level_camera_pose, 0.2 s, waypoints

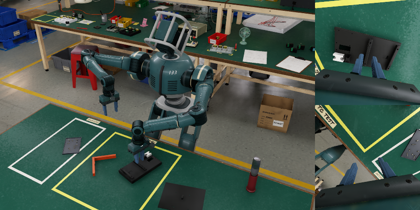R -288 1030 1569, 0 100 0, -81 0 -59, 60. L -105 1130 1255, -1 100 0, -73 0 -69, 24. Base. Camera 1202, 0 53 85, 100 1 0
R428758642500600500419500441060 L474783564499600500427500431024 B500500500

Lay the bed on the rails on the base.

L476782562499600500429500429034
